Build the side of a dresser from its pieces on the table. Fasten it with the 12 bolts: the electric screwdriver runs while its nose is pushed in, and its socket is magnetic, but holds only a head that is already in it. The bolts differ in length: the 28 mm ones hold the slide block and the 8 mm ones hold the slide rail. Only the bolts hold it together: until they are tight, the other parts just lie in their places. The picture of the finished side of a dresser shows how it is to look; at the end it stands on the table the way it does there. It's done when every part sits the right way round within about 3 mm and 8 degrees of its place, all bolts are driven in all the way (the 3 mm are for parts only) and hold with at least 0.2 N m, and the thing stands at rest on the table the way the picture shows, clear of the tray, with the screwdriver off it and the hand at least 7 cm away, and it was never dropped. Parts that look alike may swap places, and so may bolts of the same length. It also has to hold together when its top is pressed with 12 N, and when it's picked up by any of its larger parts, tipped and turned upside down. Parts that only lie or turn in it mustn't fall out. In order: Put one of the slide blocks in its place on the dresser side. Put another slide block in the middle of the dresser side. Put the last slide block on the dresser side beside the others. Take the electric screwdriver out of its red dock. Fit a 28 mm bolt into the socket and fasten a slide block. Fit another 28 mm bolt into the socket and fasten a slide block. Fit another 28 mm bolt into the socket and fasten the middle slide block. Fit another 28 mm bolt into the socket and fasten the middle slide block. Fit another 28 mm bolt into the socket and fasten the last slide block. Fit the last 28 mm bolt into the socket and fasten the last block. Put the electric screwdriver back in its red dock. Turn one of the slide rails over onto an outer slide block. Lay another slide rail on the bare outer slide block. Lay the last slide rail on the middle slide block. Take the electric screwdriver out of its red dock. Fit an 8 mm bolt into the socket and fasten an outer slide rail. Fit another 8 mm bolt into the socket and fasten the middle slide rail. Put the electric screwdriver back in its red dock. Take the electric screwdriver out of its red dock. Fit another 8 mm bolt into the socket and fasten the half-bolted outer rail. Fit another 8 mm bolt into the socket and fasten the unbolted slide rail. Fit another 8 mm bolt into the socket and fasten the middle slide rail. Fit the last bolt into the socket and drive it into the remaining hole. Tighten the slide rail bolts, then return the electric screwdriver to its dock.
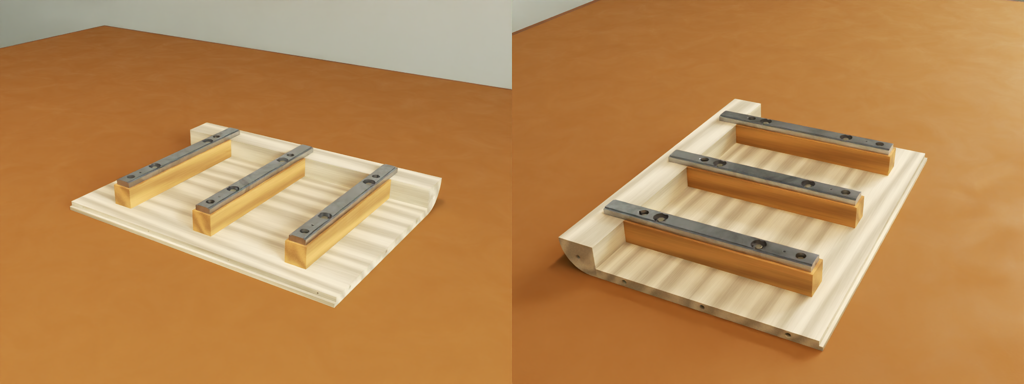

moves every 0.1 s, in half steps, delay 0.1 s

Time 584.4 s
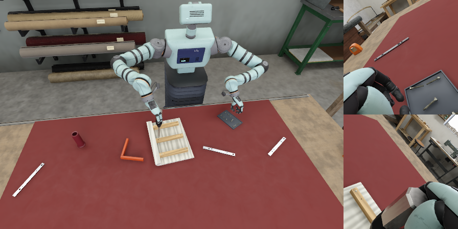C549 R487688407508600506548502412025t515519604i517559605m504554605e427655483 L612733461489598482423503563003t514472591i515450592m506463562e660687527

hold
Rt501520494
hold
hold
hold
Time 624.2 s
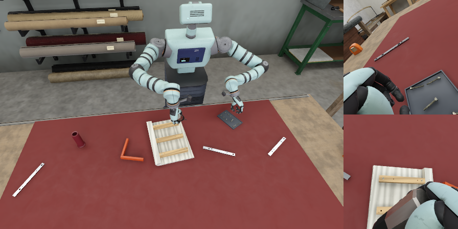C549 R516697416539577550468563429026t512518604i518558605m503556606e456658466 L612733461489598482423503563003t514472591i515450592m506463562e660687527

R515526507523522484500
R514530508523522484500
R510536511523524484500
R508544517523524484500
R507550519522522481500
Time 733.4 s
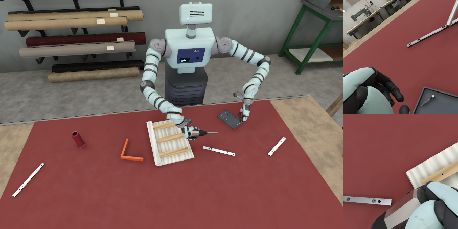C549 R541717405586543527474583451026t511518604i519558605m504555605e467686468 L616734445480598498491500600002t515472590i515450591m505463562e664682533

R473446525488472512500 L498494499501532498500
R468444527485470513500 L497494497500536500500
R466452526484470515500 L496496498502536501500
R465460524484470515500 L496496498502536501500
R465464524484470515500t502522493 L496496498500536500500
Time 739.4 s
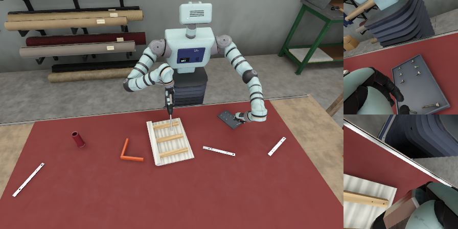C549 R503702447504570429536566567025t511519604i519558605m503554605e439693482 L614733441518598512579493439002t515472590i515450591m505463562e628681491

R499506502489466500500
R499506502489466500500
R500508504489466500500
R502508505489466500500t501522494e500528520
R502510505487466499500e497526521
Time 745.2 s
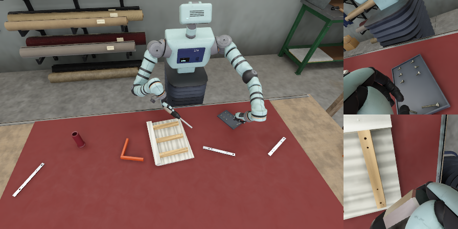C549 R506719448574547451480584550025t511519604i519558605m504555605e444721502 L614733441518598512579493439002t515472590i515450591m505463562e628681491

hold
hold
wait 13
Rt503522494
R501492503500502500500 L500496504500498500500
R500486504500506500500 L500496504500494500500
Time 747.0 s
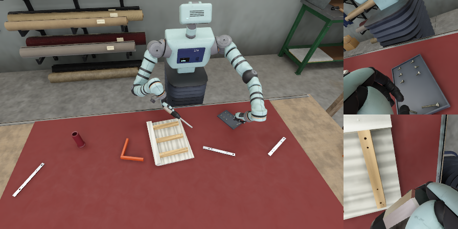C549 R506719448574547451480584551025t511519604i520558605m504555605e444721502 L614733441518598512579493439002t515472590i515450591m505463562e628681491

R498478504502512501500t503522493 L501496503500488500500
R498466504505522504500 L501496503499478502500
R500458504508530506500 L503496503499470502500
R498458504509534504500 L503496503501466503500
R499464502509534504500 L505496504501464503500
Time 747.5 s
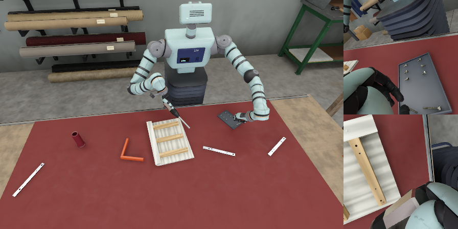C549 R505712448561552440488581558025t511519604i520558606m504555605e439713497 L614733441515598516589494456002t515472590i515450591m505463562e631681492

R499472502509534504500 L503496503499464502500
R498478504509534504500 L503496503499464502500
R498480504510534502500 L502496505501464503500
R497480503510534502500e498466475 L502498505501462503500
R498482504510534502500 L503498503499462502500
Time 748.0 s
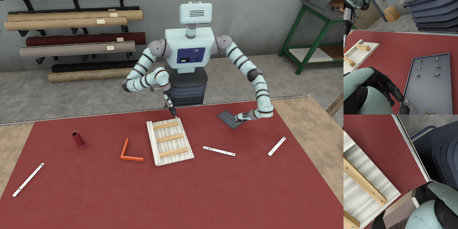C549 R504706447537559429506575566025t511519604i520558606m504555605e434700489 L615733442507598520599495489002t515472590i515450591m505463562e638683498

R501482503511534500500 L503498503499464502500
R501482503511534500500 L503496503498464504500
R501482503511534500500 L503496503498464504500
R499480502511534500500 L503496503499464502500e525498527
R497480503511534500500 L503498503499464502500
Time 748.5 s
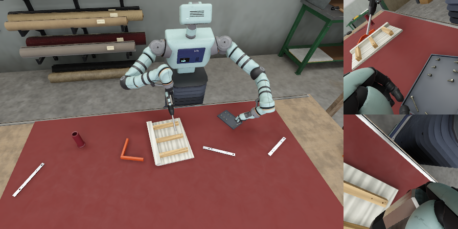C549 R504703447512567427528568568025t511519604i520558606m504555605e434690483 L615733442498598520597497524002t515472590i515450591m505463562e647686507

R498482504510534498500 L502498505499464502500
R499482502510534498500 L502496505498464504500
R497482501510534498500e508478488 L504496506498464504500
R497484501511534496500i498482494 L504496506499462502500
R498486499511534496500 L502496505499464502500
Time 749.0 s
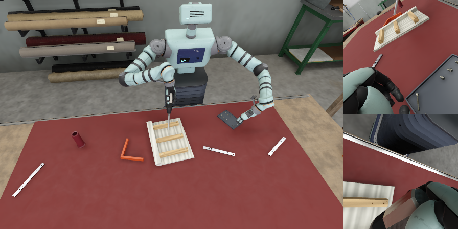C549 R502699447490575434551561561025t511519604i520558606m504555605e434680479 L616733442490598518583499555002t515472590i515450591m505463562e654685516

R496484498511534496500 L503496503497464501500
R496482498509534495500 L503498503497464501500
R496484500510534493500 L502498505497464501500
R497484501510534493500 L500498504499464502500
R498486499510534493500 L500496504499464502500
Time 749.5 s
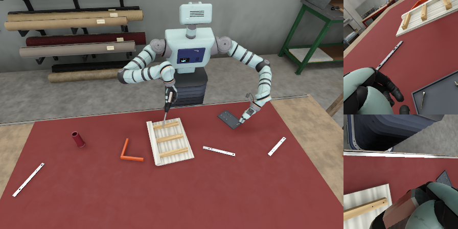C549 R501697447474582448571552547025t511519604i520558606m504555605e434674478 L616734442484598512559500581002t515472590i515450591m505463562e660683524

R496486498510534493500 L502496505497464501500
R496486500508534493500e500494500 L502498505497464501500
R496486498506534492500 L501496503497466501500
R496486498506534492500 L501496503497472501500
R496486500508534493500 L500498504498480499500
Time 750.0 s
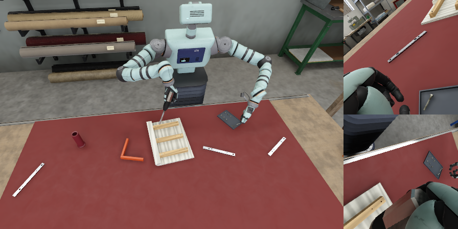C549 R500694446466587465587544524025t511519604i520558606m504555605e433670478 L617733442480598504529502596002t515472590i515450591m505463562e663680529

R495486502507534490500 L498496504500488500500
R496486500505534489500t503521493 L499496502
R494486499507534490500
R494486499505534489500
R495488502505534489500
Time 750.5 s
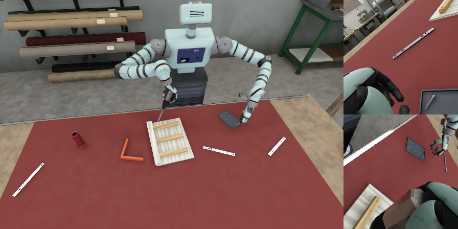C549 R499692446466592483594534497025t511519604i520558606m504554605e430667480 L617734442480598502522502598002t515472590i515450591m505463562e663679530

R493486501503534488500
R494484499503534488500
R494482499502534490500e491500509
R494482499500534489500
R494482499501534487500
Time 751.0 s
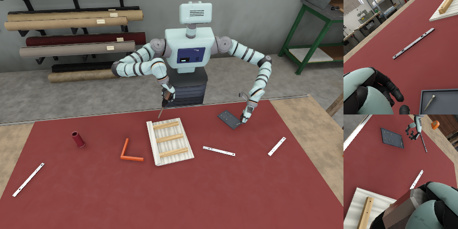C549 R497689446473596496591525467025t511519604i520558605m504554605e426665484 L617733442480598502522502598002t515472590i515450591m505463562e663679530

R494480499501534487500
R494478499499534488500
R493480501497534488500
R492480503497534488500i497483494
R492480503497534488500
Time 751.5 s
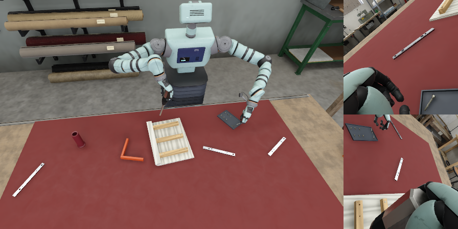C549 R496685446484599503578514439025t511519604i520558605m504554605e422662488 L617734442480598502522502597002t515472590i515450591m505463562e663679530

R492482503497532488500
R493482501497532488500m500493497
R496480500496534489500
R497484497500534491500
R501494492506530492500
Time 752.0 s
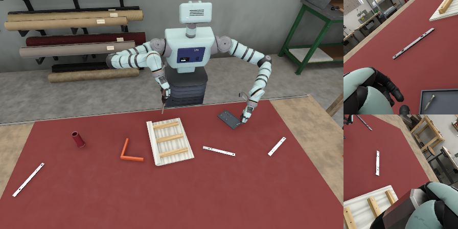C549 R495681445496600503555505417025t512519604i517558605m503554605e418658492 L617734442480598502522502598002t515472590i515450591m505463562e663679530

R508506482511528494500
R514516473518526495500
R519522467522524495500
R520522465525524494500
R517522466526524492500
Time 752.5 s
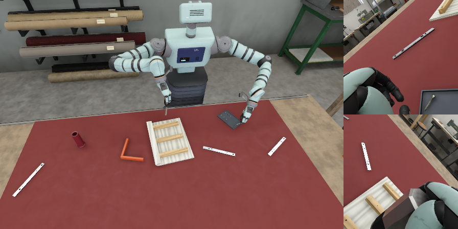C549 R498686438504598519533517407025t512519604i517558605m503554605e423658486 L617734442480598502522502598002t515472590i515450591m505463562e663679530

R515520467524524491500
R516518470522524490500t502522494
R516516470522524490500
R516512470522526490500
R516512470520526489500t502522493
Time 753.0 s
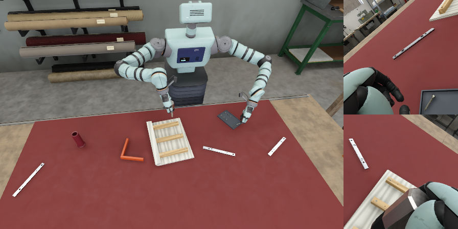C549 R504692430520590539513537408025t511519604i517558605m503554605e432661479 L617734442480598502522502598002t515472590i515450591m505463562e663679530

R516512470518526489500
R516512470519528487500
R515512472519528487500e529520480
R517516472519528487500
R518518471517528486500
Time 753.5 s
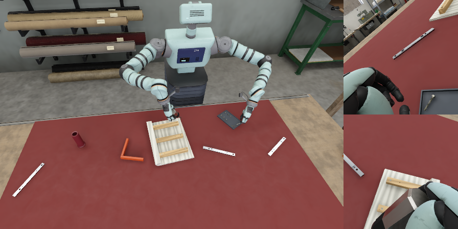C549 R509697421541578548496554416025t510519604i517558605m503554605e439664474 L617734443480598502522502598002t515472590i515450591m505463562e663679530

R515516472517528488500
R513520475517528486500
R513520475516528485500
R513522475516530485500
R515524476516530485500
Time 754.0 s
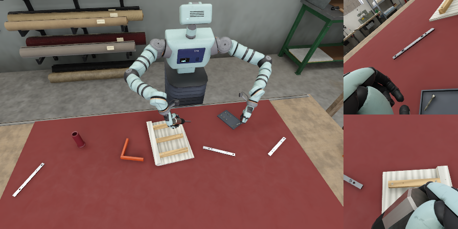C549 R515703412565561545482570431025t510519604i517558605m503554605e447669470 L617734442480598502522502598002t515472590i515450591m505463562e663679530

R514530478514530484500
R513536477513530486500t503522494
R513542475513528486500
R515544476513528486500
R513542482510526487500
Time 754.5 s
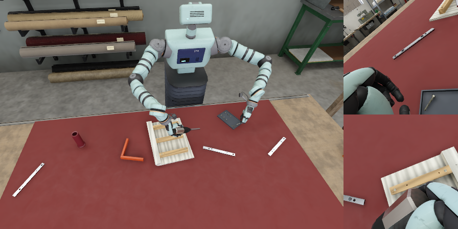C549 R519713405582547534476581446025t510519604i517558605m503554605e451675469 L617734442480598502522502598002t515472590i515450591m505463562e663679530

R509530489507518490500
R504516495502512495500
R500504500
hold
hold
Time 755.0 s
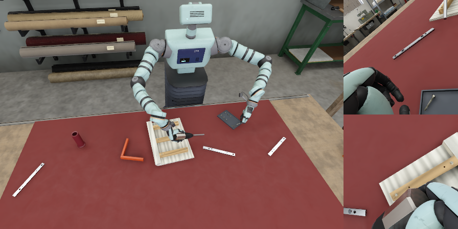C549 R521719401588540525475585453025t510519604i517558605m503554605e454680469 L617734442480598502522502598002t515472590i515450591m505463562e663679530

R499496502501500498500
hold
hold
hold
hold
R498494504
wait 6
Ri500483495
hold
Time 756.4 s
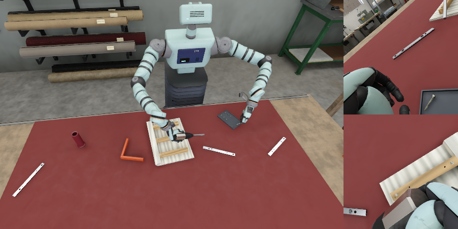C549 R521719401588539525475585454025t510519604i517558605m503554605e454680469 L617734442480598502522502598002t515472590i515450591m505463562e663679530

hold
hold
hold
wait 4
Rt504521493
hold
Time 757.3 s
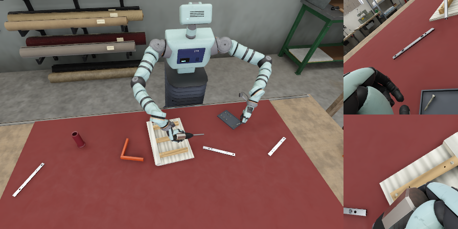C549 R521719401588539525475585454025t509519604i518558606m503555605e454680469 L617734442480598502522502598002t515472590i515450591m505463562e663679530

hold
Rt505521494
hold
Ri499482494
Rm500493498
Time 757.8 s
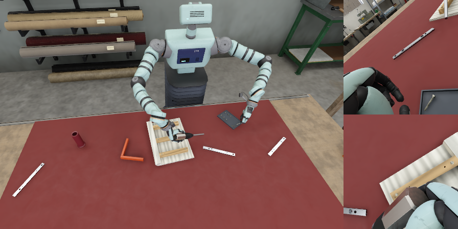C549 R521719401588539525475585454025t511519604i518558606m503554605e454680469 L617734442480598502522502598002t515472590i515450591m505463562e663679530

hold
hold
hold
hold
hold
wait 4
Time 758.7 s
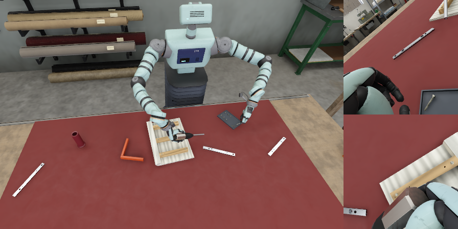C549 R521719401588539525475585454024t511519604i519558606m503554605e454680469 L617734442480598502522502598002t515472590i515450591m505463562e663679530

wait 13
L497500503
L492504503498500499500
L484512502496500500500
L478522501495500502500
L473530501495500502500
L474534499493500501500
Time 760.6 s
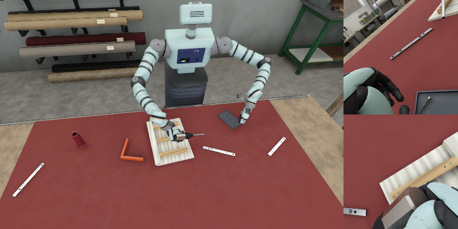C549 R521719401588539525475585454024t511519604i519558606m503554605e454680469 L613738442479598499522505597002t515472590i515450591m505463562e662684530

L477532498
L480526500496500500500
L487518501
L495512502
L499508502
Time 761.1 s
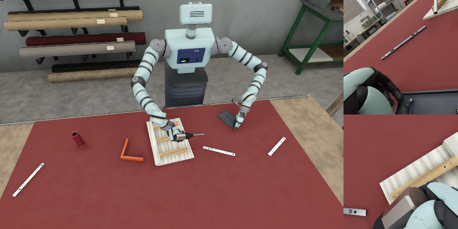C549 R521720401588539525475585454024t511519604i519558606m503554605e454680469 L608746441478598496522509597002t515472590i515450591m505463562e660690529

L499506502
L499504502
Lt500500501
hold
Lt500499502i500502500
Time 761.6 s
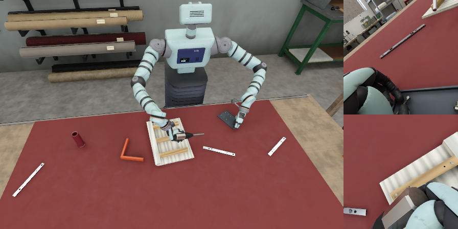C549 R521719402588539525475585454024t511519604i519558606m503554605e454680469 L608747441479598496522509597002t515471589i515450591m505463562e659691529

Lt500497500i500503499
Lt501492497i502508496m500500498
Lt501488494i502512493m500500497
Lt500493497i501507496
Lt500495499i499504499m500500497
Lt500496499i499503499
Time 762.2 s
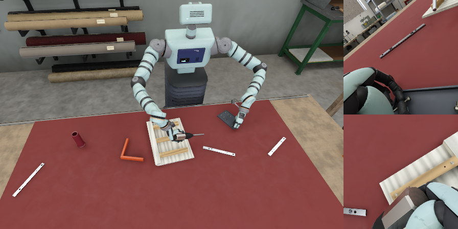C549 R521720401588539525475585454024t511519604i519558606m503554605e454680469 L608747441479598496522509597000t515466588i517455589m505463560e659691529

Lt502490495i502508495m500500497
Lt503485490i503514490
Lm500500497
Lt503484490i504515490
L499500502i503515490m500500498
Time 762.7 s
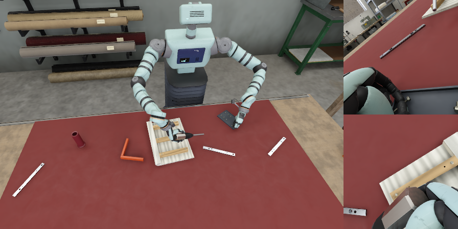C549 R521719401588539525475585454024t511519604i519558606m503554605e454680469 L608747441479598496522509597000t515466589i516455590m506463556e659691529

Lm500499498
L498500504
hold
hold
hold
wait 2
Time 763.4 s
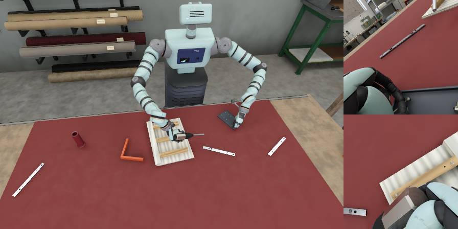C549 R521719401588539525475585454024t511519604i519558606m503554605e454680469 L608747441478598496522509597000t515466589i516455590m506462553e659691529

L498498504
hold
hold
L499496502
Rm501493498
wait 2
Ri498481493 L498494504t503484489
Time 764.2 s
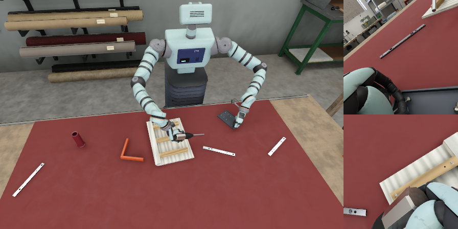C549 R521719401588539525475585454024t511519604i519558606m503554605e454680469 L608747441478598496522509597000t515466589i516455591m506462553e659691529

hold
hold
L499494502
Ri499482494 L499490502
L497486501
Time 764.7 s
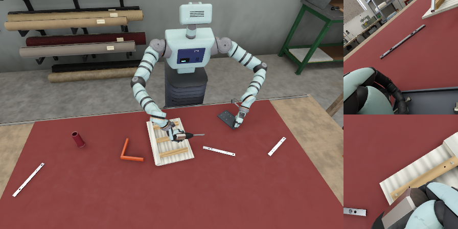C549 R521719401588539525475585454024t511519604i518558605m503554605e454680469 L608746441478598496522509597000t515466589i516455591m506462553e659691529

L497484501
L498486504
L498488504
L499490502
hold
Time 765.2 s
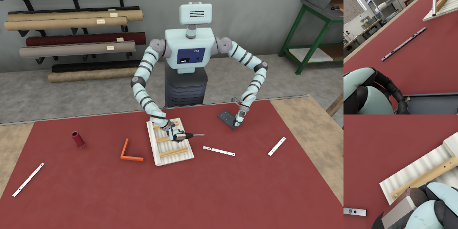C549 R521719401588539525475585454024t511519604i519558605m503554605e454680469 L608744441479598496522509597000t515466589i516455591m506462553e660689529

hold
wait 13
L497498501
L490498498500496500500
L478496490503488499500
L463496481503480499500
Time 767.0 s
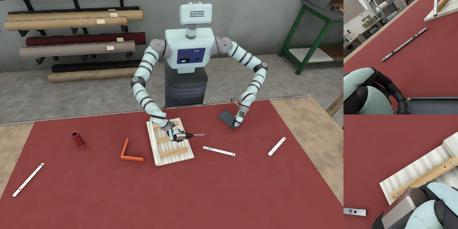C549 R521719401588539525475585454024t511519604i519558605m503554605e454680469 L607744440479598496520508598000t515466589i516455591m506462553e659690528

L447494472503472499500
L437496465504468500500
L431496462504466500500
L433498463504464500500
L435498464504464500500t503484488
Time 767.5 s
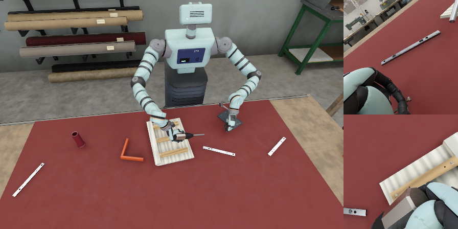C549 R521720401588539525475585454024t511519604i519558605m503554605e454680469 L591744431480598494492504600000t515466589i516455591m506462553e648699517

L439498466503466499500
L445500471503470499500
Rm501493497 L457504478500478500500
L473508488500486500500
L486512496498492499500
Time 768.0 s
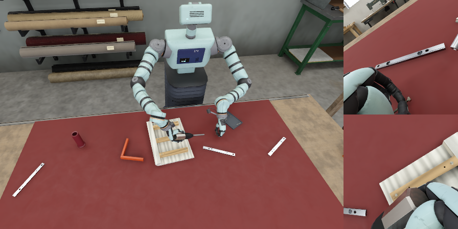C549 R521720401588539525475585454024t511519604i519558605m503554605e454680469 L577745422481598492466501594000t515466589i516455591m506462553e630706504

L496514500
L499512502496500498500
L500508504t502489493i502510494e498496499
L498504504t500497499i500503499
L499506502t500501500i500499500
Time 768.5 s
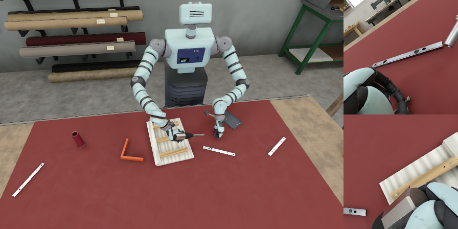C549 R521719401588539525475585454024t511519604i519558605m504554605e454680469 L576748422482598490463503593000t515466589i516455591m506462553e627707504

Lt500502500
Lt500503500i500498500
Lt500504501i500497501
Li499496501
Lt500504502
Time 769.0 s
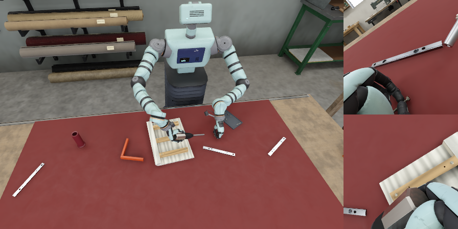C549 R521720401588539525475585454024t511519604i519558605m504554605e454680469 L576748422482598490463503593000t515467588i516454589m506462553e627706504

Lt499503503i499497502m500501507
Lm500501509
Lt500499501i500502500m500501507
Lt501496499i501505498m499500500
Lt501491497i502509496m500500497
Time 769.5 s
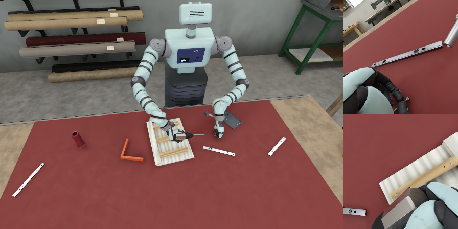C549 R521719401588539525475585454024t511519604i519558605m504554605e454680469 L576748422482598490463503593000t515467588i516453590m506463561e627706504

Lt501489495i502511494
Lt501491496i501508496m500500497
L499500502t501490495i500510495
Lm500500498
L498500504i502509495m500499498
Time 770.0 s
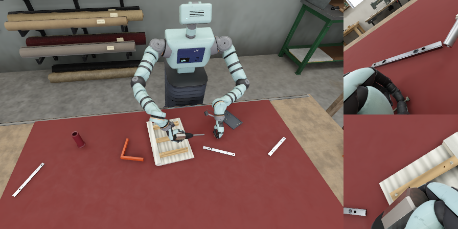C549 R521720401588539525475585454024t511519604i519558605m504554605e454680469 L576748422483598490463503593000t515466588i516455590m505463556e627706504

L498500504
Rt504522494 L498498504
hold
hold
L500498504
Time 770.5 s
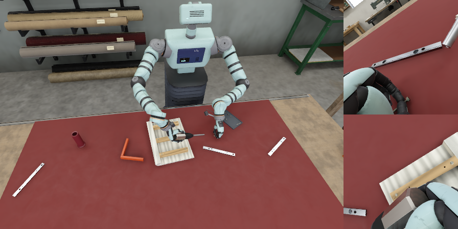C549 R521720401588539525475585454024t511519604i519558605m504554605e454680469 L575748422482598490463503593000t515466588i516455590m505462555e627707504

hold
hold
L499496502t502489494
hold
Li502510494
